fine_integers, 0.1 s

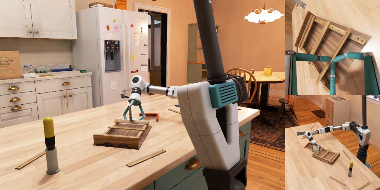R 656 -163 20, -33 55 -77, 39 -66 -64, 3, tips 0 -10 165, 6 5 165, -6 5 165. Base. Camera -252 648 446, 69 -69 -20, -71 -70 -1
65555,-16285,1988,-23708,-6584,2427,339,0,-960,16549,592,453,16486,-560,457,16495,0,0,0

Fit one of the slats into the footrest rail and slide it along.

65612,-16419,2500,-23882,-6630,2387,0,0,-524,16388,291,48,16280,-262,52,16289,-5,12,0
